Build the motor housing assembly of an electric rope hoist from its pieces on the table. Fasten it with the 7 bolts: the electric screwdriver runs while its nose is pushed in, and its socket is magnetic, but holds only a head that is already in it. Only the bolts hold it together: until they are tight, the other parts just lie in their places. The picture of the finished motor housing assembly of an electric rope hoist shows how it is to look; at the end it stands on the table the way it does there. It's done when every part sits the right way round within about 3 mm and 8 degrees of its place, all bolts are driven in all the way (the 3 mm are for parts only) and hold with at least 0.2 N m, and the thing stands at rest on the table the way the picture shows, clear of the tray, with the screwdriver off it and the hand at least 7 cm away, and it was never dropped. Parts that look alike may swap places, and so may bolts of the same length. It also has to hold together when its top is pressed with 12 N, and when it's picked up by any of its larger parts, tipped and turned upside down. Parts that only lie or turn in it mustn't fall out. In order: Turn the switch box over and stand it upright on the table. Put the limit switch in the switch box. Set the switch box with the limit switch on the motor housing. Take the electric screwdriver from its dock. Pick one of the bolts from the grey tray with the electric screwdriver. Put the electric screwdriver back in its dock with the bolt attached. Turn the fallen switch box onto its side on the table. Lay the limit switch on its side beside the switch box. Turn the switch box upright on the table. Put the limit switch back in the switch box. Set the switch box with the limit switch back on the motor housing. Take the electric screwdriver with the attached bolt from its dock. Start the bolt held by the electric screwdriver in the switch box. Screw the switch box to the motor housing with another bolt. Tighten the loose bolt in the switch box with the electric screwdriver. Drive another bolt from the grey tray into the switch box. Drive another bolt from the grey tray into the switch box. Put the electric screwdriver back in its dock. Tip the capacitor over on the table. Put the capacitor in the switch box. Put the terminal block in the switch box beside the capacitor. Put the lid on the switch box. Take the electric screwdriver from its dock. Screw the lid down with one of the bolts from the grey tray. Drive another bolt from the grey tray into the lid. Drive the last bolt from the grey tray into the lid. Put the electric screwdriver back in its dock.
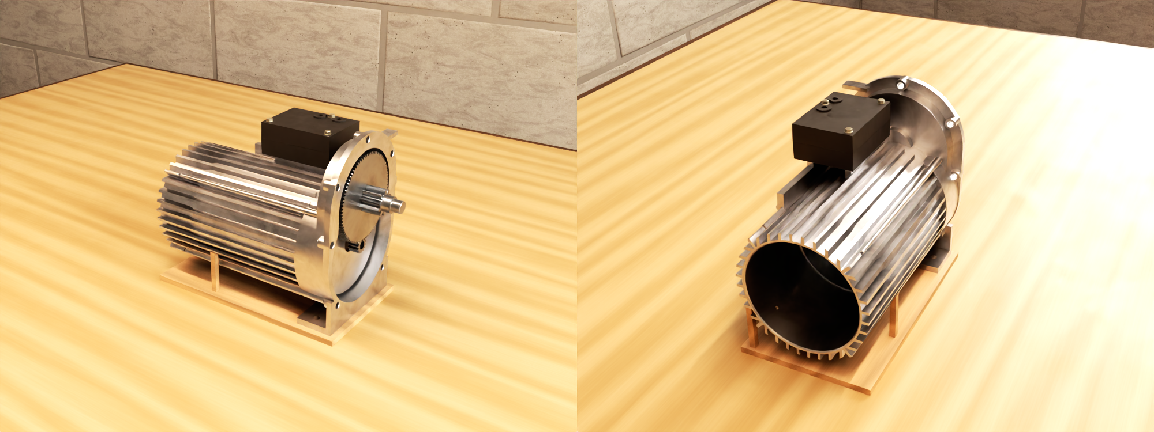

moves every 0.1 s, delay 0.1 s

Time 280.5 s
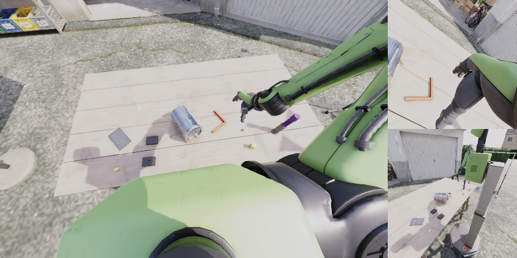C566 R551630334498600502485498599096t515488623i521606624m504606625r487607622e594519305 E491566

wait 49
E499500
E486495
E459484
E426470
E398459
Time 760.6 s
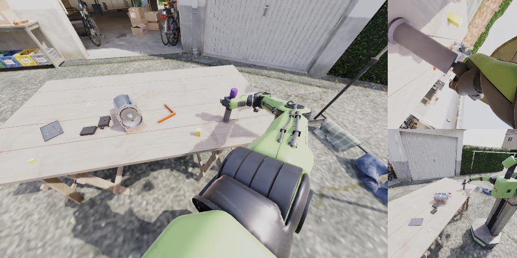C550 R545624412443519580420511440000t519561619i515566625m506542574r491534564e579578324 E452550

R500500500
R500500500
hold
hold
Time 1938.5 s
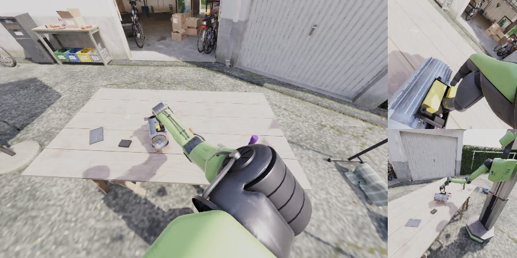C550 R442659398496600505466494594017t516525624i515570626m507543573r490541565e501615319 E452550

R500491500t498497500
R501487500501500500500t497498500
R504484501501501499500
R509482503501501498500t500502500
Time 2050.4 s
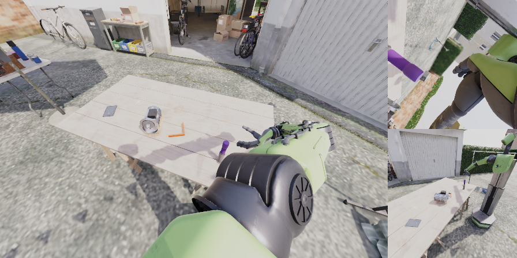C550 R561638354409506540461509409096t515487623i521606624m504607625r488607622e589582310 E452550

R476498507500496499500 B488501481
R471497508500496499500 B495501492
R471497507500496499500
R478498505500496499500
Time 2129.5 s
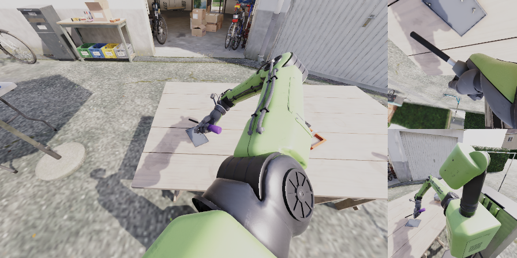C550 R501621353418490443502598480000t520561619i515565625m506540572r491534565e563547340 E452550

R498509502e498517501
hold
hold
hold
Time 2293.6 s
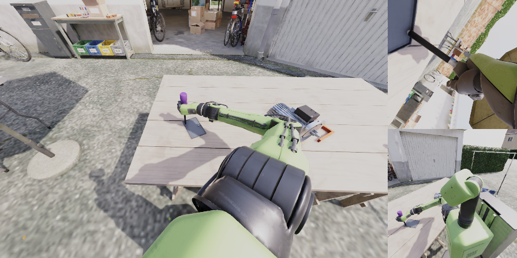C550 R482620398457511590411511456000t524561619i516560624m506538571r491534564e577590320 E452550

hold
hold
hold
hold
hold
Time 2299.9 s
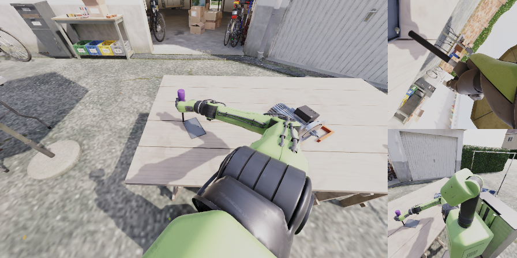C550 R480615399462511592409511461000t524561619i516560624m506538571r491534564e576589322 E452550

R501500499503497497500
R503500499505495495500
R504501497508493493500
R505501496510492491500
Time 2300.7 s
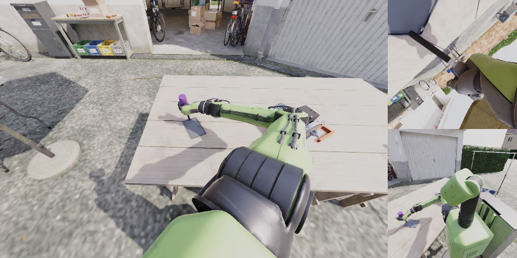C550 R482616397445499584423538449000t524561619i516560624m506538571r491534564e579581324 E452550

R504500494510489492500
R504500493510489492500
R503500492510489492500
R503500491510489493500
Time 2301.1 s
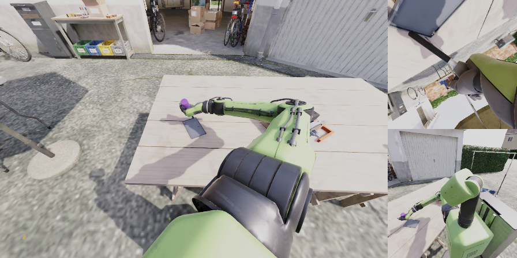C550 R484616394432493573437555445000t524561619i516560624m506538571r491534564e579575325 E452550

R503500491510488493500
R503500491509488493500
R503500491509488494500
R503500490509487494500
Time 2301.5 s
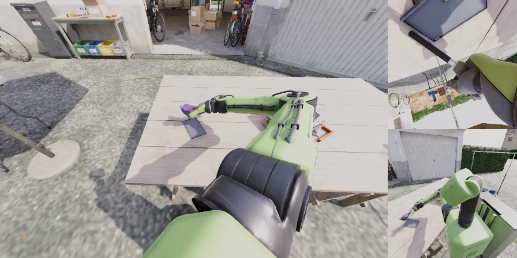C550 R484616390419491558453569445000t524561619i516560624m506538571r491534564e579568328 E452550

R504499490509487494500
R503499489509487495500
R503500489509486495500
R504500488509486495500
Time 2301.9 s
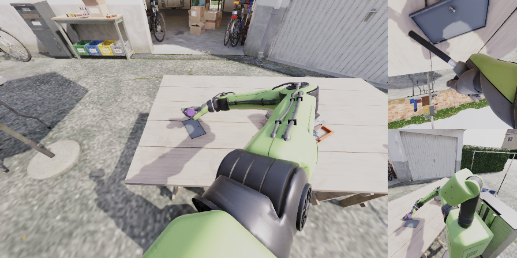C550 R486616385408490539469580448000t524561619i516560624m506538571r491534564e578562330 E452550

R504499488508486496500
R504499487508485497500
R504499487508485497500
R503498487507485497500
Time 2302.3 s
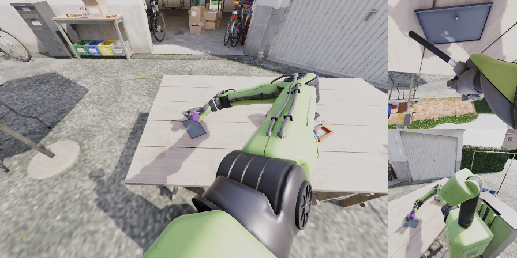C550 R487616379402491516484588455000t524561619i516560624m506538571r491534564e576556332 E452550

R503498487507485497500
R504498487507485498500
R504498486506484499500
R504497485505484499500
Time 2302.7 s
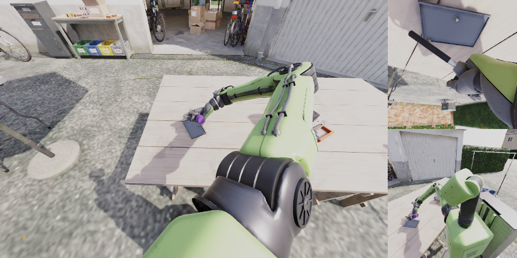C550 R489616372401493492496593462000t524561619i516560624m506538571r491534564e572551335 E452550

R504497485505484499500
R505497486505483500500
R505496486505483501500
R505495486504483501500
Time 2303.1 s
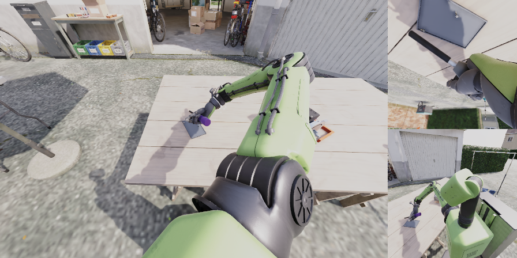C550 R491615364406494467504595470000t524561619i516560624m506538571r491534564e567546338 E452550

R506495486503483502500
R506496487503484502500
R505497490502487502500
R503497493501491501500
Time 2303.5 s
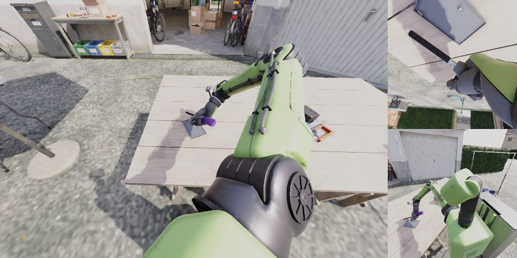C550 R494613358417493445507597476000t524561619i516560624m506538571r491534564e561542341 E452550

R501498496
hold
hold
R499500500501499499500
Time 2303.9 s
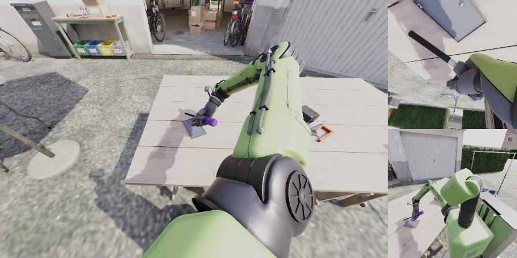C550 R495612356420492441507597477000t524561619i516560624m506538571r491534564e559541342 E452550

hold
hold
hold
R500502501
R499509501e500510500
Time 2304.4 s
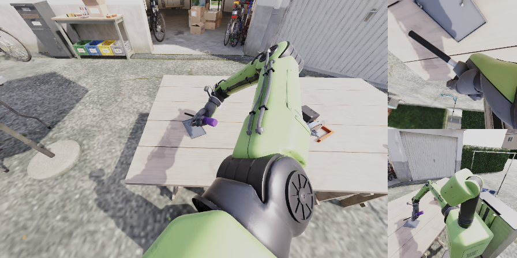C550 R495612356420492440508597478000t524561619i516560624m506538571r491534564e558541342 E452550

R499518500e501520500
R499524501e500526500
R499526501e500528500
R499528501e500530500
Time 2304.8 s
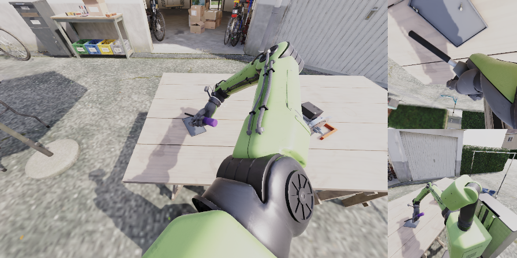C550 R495613356420493440508597478000t524561619i516560624m506538571r491534564e558541342 E452550

R499526501500500499500e500530500
R498522501e499527500
R498515502e499521500
R498506501
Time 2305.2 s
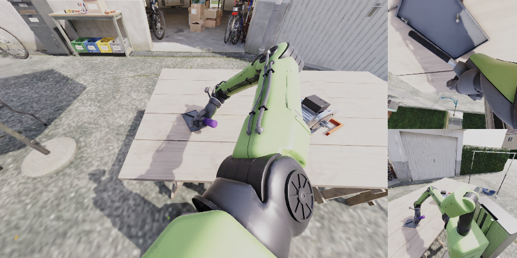C550 R495614356420493441508597478000t524561619i516560624m506538571r491534564e558542342 E452550

hold
hold
hold
hold
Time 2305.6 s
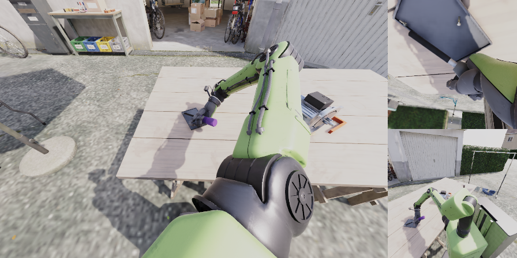C550 R495612356420493440508597478000t524561619i516560624m506538571r491534564e558541342 E452550

hold
hold
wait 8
R499500501
R498505502503500498500
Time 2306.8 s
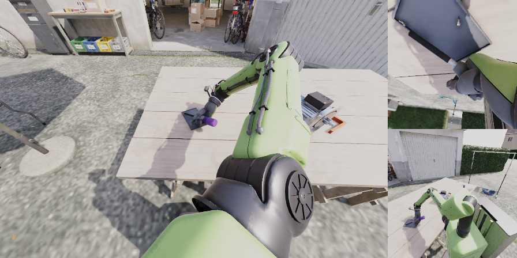C550 R495612356420493440508597477000t524561619i516560624m506538571r491534564e558541342 E452550

R497510503505500496500
R498508502
R499503501
hold
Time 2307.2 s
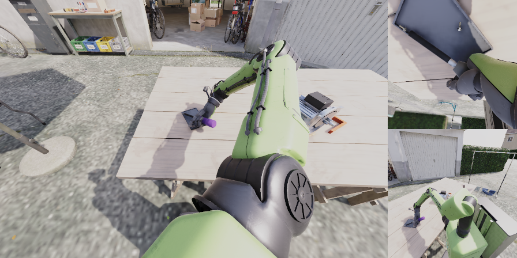C550 R494615357420497440511598481000t524561619i516560624m506538571r491534564e556541343 E452550

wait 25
R498501500
R494502499501502498500
R492503499501502498500
R494503500503501497500
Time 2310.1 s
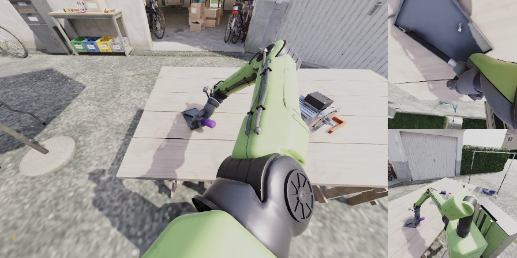C550 R493616356419498441511598482000t524561619i516560624m506538571r491534564e556541343 E452550

R496503503503499497500e493497502
R496502503502499497500
R497502504502499497500
R498501503502499497500
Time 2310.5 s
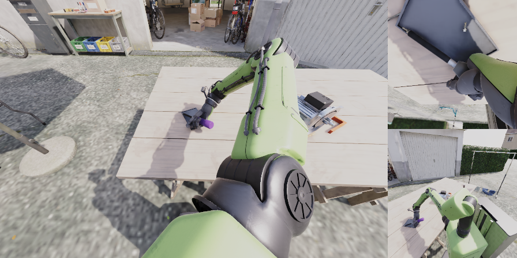C550 R491617357419503441514598485000t524561619i516560624m506538571r491534564e554539344 E452550

R498501502
R498501502501500498500
R498501503501499496500
R497501503500497494500
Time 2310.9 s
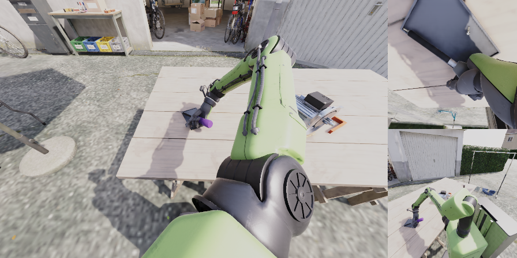C550 R490618358420506441517598488000t524561619i516560624m506538571r491534564e552538344 E452550

R497501503500497493500
R498501502500498495500t492522485
R498501501t490523484
R497502502500498498500t492523485
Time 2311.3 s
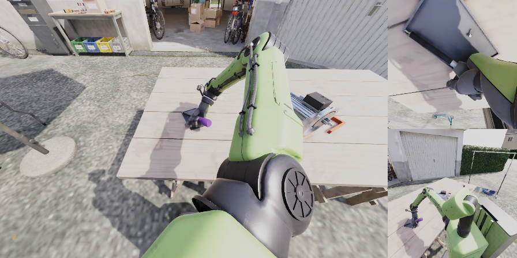C550 R489620360422513439524597490000t524560619i516560624m506538571r491534565e547537346 E452550

R497501502500497497500
R496501502500497497500
R496501503500497498500t495522486
R498501502500497498500
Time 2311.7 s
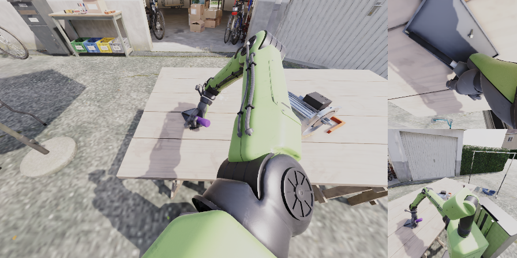C550 R488621361423517439527596492000t525560620i516559624m506538571r490535565e544536347 E452550

R499501501r500502495
R499500500499497499500
R499500500
R499500501498497499500
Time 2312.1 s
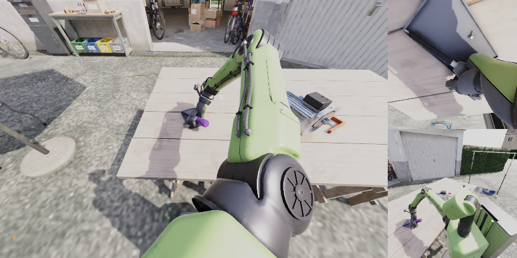C550 R487621361423519439528596495000t526560620i516558623m506538571r490535565e543536347 E452550

Rr500502495
hold
R502497498497498500500
R505495496495499502500
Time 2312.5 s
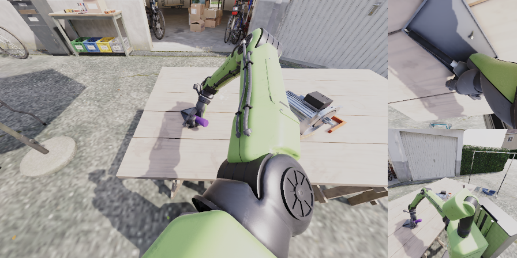C550 R487621362424520438529596495000t526560620i517557623m506538571r490535565e542535347 E452550

R507494495495499502500
hold
R503498497497499500500
hold
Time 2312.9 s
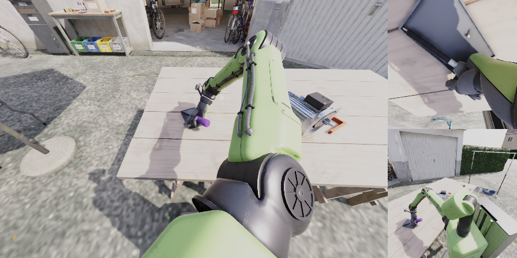C550 R488620360423515438526596492000t526560620i517557623m506538571r490535565e545536346 E452550

hold
hold
hold
R501498498
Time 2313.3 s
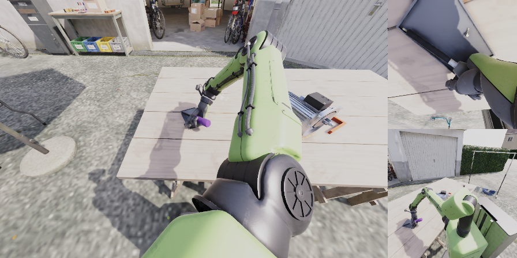C550 R489620360423514438525596491000t526560620i517557623m506538571r490535565e546536346 E452550

R503496498499502503500
R505495497499504506500
R505495497498503506500
R503495497497502504500
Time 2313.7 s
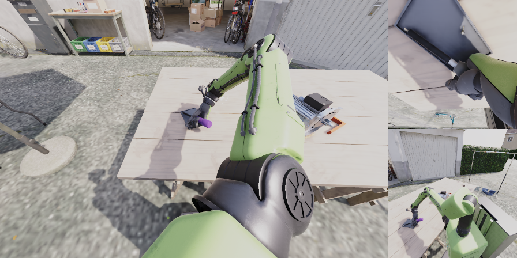C550 R490619359420508440519598489000t526560619i517557623m506538571r490534565e550538345 E452550

R502494497497501503500
R503492497496501504500
R505493497496502504500
R505495496496502504500
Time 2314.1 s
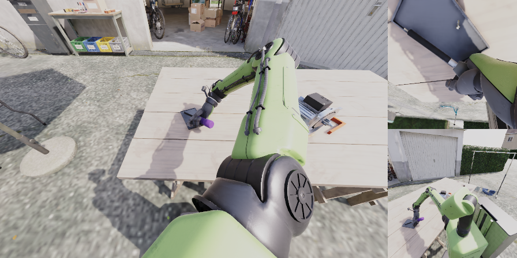C550 R492616358419500442512598483000t526560619i517557623m506538571r490534565e555540343 E452550

R503497497
R501499499499500500500
hold
hold
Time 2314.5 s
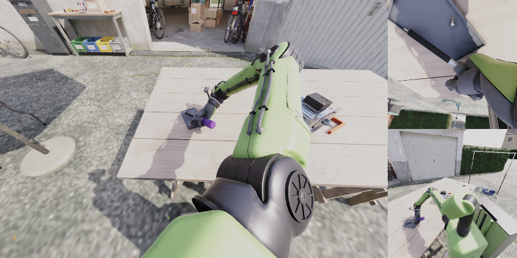C550 R493615357418495443509597479000t526560619i517557623m506538571r490534565e558541342 E452550

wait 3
Rt493522487
hold
hold
Rt493523485i504476487
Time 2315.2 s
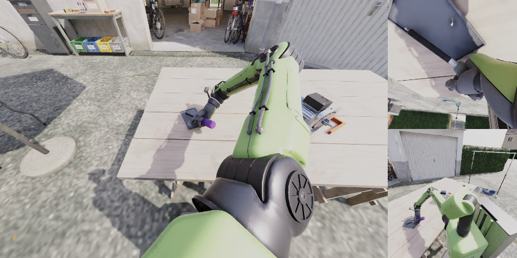C550 R493615357418495443509597479000t527560620i517557623m506538571r491534565e558542342 E452550

hold
hold
Rt493521487
hold
hold
Ri504477488
hold
hold
hold
hold
Rt493521487
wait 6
R499495501499500501500
R499484502496502504500
R499481502495502505500
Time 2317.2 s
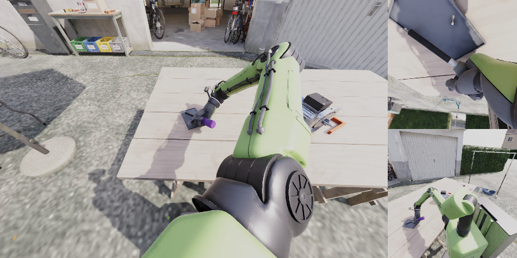C550 R493613357418493444507597478000t527561619i517556623m506538571r491534565e559542342 E452550

R500489501
hold
hold
hold
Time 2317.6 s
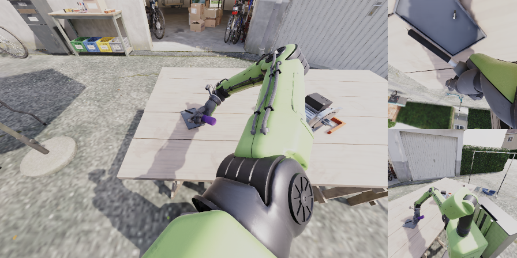C550 R493609357417488445503597474000t527561619i517556623m506538571r491534565e562542341 E452550

hold
hold
hold
Rt492521486
hold
Rt492521487
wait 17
R499495500
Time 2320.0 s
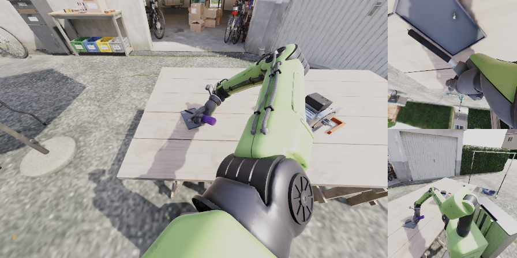C550 R493609357417488445503597474000t527561619i517555622m506538571r491534565e562542341 E452550

R499487500e500490500
R499480500e500482500
R499475500e500476500
R500473500e500474500
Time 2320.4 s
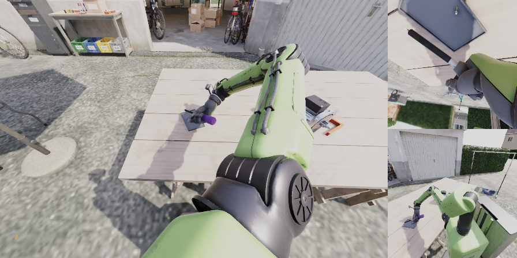C550 R493608357417487445503597474000t527561619i517555622m506538571r491534565e562542340 E452550

R500475500e500475500
R500480499e500478500
R500487499
Rt491521487
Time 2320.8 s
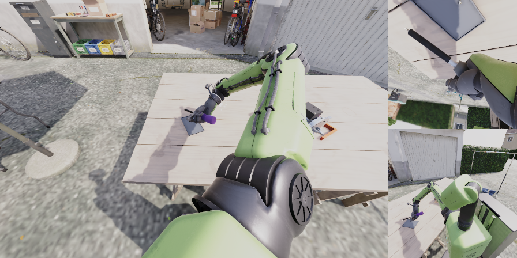C550 R493607357418487445503597474000t527561619i517555622m506538571r491534565e562542341 E452550

hold
hold
hold
Rt491521486
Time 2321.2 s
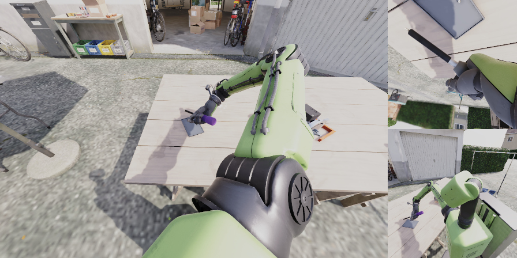C550 R493609357417488445503597474000t527561619i517555622m506538571r491534565e562542340 E452550

hold
R500500501 B500500496
R504501503500501500500t491520487 B500500485
R512503506499503500500 B500500469
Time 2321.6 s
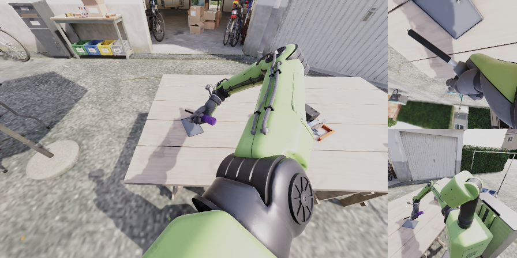C550 R494608357417488445503597474000t527562618i517555622m506538571r491534565e561542341 E452550

R521506509498504501500 B500500454
R526506509498504501500 B500500442
R525506508499504501500 B500500435
R519504506499503501500 B500500432
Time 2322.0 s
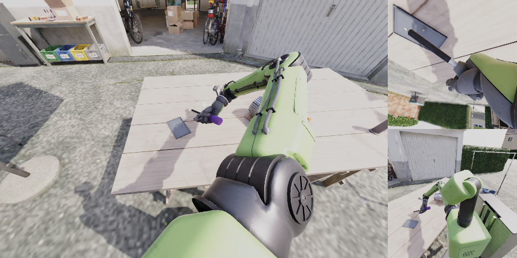C550 R503611361415485450499596471000t527562618i517555622m506538571r491534565e562546340 E452550

R511502503500502500500 B500500433
R502500501 B500500439
R493498499501499499500 B500500448
R485496496501498499500 B500500461
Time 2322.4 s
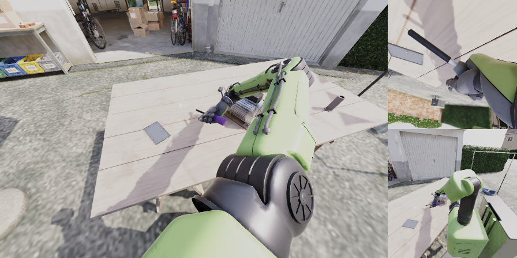C550 R507612363414483453497596471000t527562618i517555622m506538571r491534565e565549339 E452550

R479495494501497498500 B500500475
R474494492502496497500
R474493491502495497500
R479494492502496498500
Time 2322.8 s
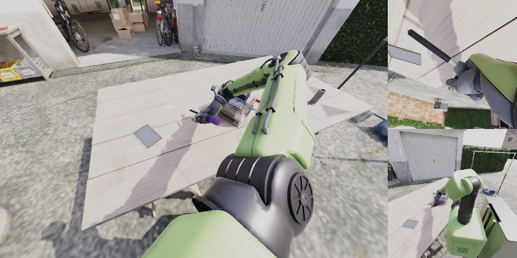C550 R498610359416486448501596473000t527562618i517555622m506538571r491534565e564545339 E452550

R488497495
R495498498
Rt490519488
hold
